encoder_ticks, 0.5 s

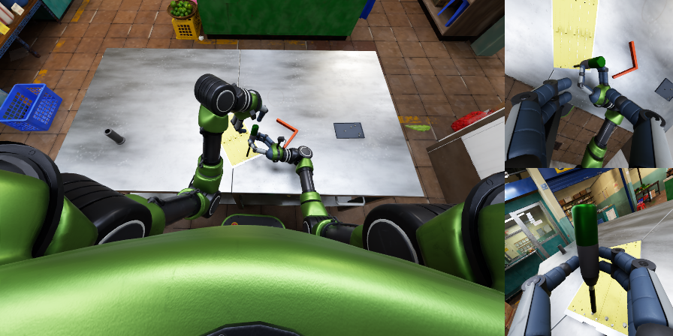R joints -3 -1 78 105 -98 6, 495 24 883, 51 86 3, 80 -46 -40, 23, tips 0 -20 144, 12 20 146, -12 20 146. L joints -21 13 137 24 -104 155, 463 31 1048, 18 -6 -98, 50 -85 15, 50, tips 0 34 145, 12 -33 147, -12 -33 147. Torso joints 597. Base. Camera 89 3 1577, 36 2 -93, 6 -100 0
2012,2038,2935,3238,937,2115,23,0,-20,144,12,20,146,-12,20,146,1813,2195,3603,2323,864,3807,50,0,34,145,12,-33,147,-12,-33,147,597,0,0,2048

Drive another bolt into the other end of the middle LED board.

2115,2002,3041,3216,953,2172,8,0,-2,137,12,5,140,-12,5,140,1813,2194,3603,2323,864,3807,50,0,34,145,12,-32,146,-12,-33,147,597,0,0,2048
